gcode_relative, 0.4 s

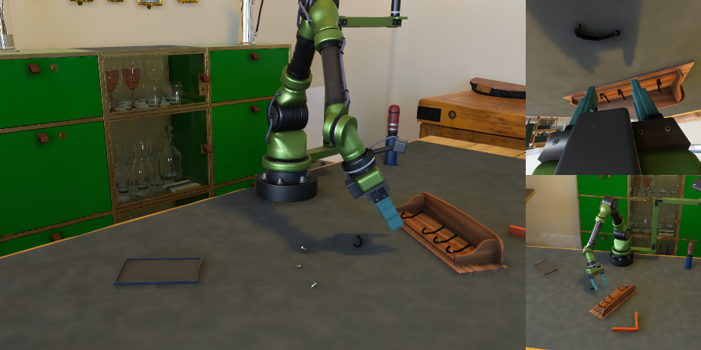R 379 -74 57, 35 38 -85, -74 67 0, 58. Camera 920 -933 443, -71 65 -29, 68 74 0

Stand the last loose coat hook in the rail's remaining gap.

G91 G1 X-29.4 Y-36.2 Z-8.4 A15.3 B-13.8 C-10.7 S63.7
